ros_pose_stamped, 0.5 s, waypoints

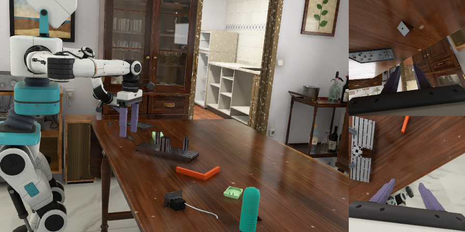R 390 -399 908, 0 0 -100, -64 -77 -1, 80. L 510 342 831, 60 59 -54, -69 73 2, 42. Base. Camera 79 -1793 1292, 33 92 -21, 94 -32 7
right_pose: {position: {x: 0.3896, y: -0.3989, z: 0.9076}, orientation: {x: -0.940, y: 0.341, z: 0.000, w: 0.003}}
right_gripper: {position: 0.0798}
left_pose: {position: {x: 0.5103, y: 0.3425, z: 0.8313}, orientation: {x: -0.320, y: 0.817, z: 0.185, w: 0.442}}
left_gripper: {position: 0.0421}
base: {forward: 0.0000, left: 0.0000, turn_left: 0.000}

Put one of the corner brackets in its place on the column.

right_pose: {position: {x: 0.3896, y: -0.3990, z: 0.9075}, orientation: {x: -0.940, y: 0.341, z: 0.000, w: 0.002}}
left_pose: {position: {x: 0.5169, y: 0.3587, z: 0.7879}, orientation: {x: -0.332, y: 0.802, z: 0.189, w: 0.458}}
left_gripper: {position: 0.0451}
